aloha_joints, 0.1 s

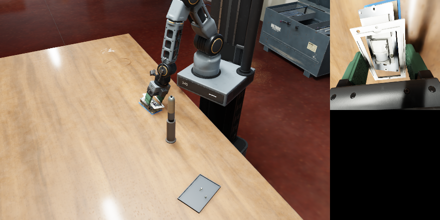R joints 11 25 143 -106 13 19, 369 -102 50, 22 -27 -94, -93 22 -29, 66. Torso joints 474. Base. Camera 1279 721 934, -61 -50 -61, -63 77 0
[0.196, 0.434, 2.492, -1.858, 0.229, 0.339, 0.70, 0.474, 0.000, 0.000, 0.000]

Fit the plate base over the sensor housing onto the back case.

[0.229, 0.417, 2.471, -1.530, 0.164, -0.028, 0.65, 0.474, 0.000, 0.000, 0.000]
